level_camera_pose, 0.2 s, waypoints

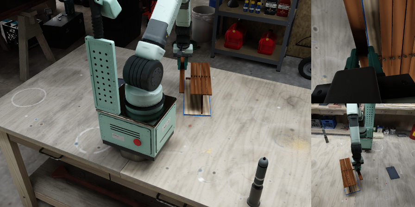R 130 842 1504, 1 100 9, 100 0 -7, 23. Camera 1003, -1 58 81, 100 1 0
R532711626501600509600500493023

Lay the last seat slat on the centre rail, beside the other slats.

R535712626501600509600500493000
